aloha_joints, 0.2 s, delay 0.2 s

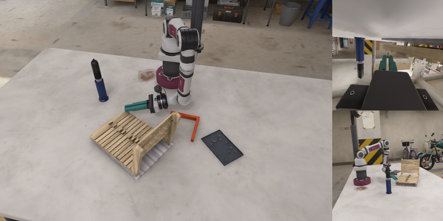R joints -21 67 124 -116 95 -17, 318 -134 58, 28 -94 -18, 96 29 0, 6. Camera 993 191 765, -69 -16 -70, -22 98 -1
[-0.364, 1.167, 2.159, -2.024, 1.653, -0.302, 0.08]

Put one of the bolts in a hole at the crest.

[-0.363, 1.173, 2.154, -2.021, 1.648, -0.306, 0.06]
